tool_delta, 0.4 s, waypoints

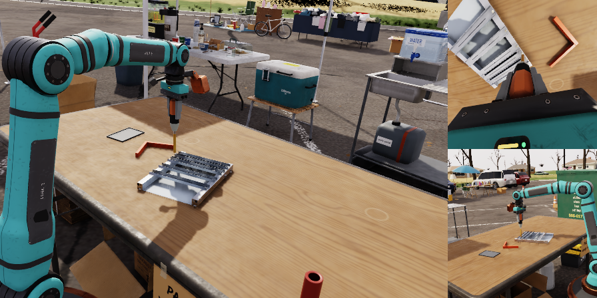R -153 454 1339, 2 100 0, -71 2 70, 34. Base. Camera 659, 3 40 92, 100 -8 0

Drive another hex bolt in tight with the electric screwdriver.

R504498509500500500490 B500499500
